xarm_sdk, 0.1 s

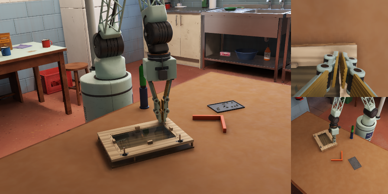R 126 -573 60, -1 -4 -100, 99 -11 0, 5. Base. Camera -254 -1656 574, 26 90 -35, 95 -30 -5
arm.set_servo_cartesian([125.6, -572.8, 60.0, -179.8, 2.3, 83.8])
arm.set_gripper_position(25)
base.move(0.0, 0.0, 0.0)

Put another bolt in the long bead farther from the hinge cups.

arm.set_servo_cartesian([125.7, -572.7, 58.5, -179.9, 2.4, 83.8])
arm.set_gripper_position(0)
base.move(0.1, 0.1, 0.0)
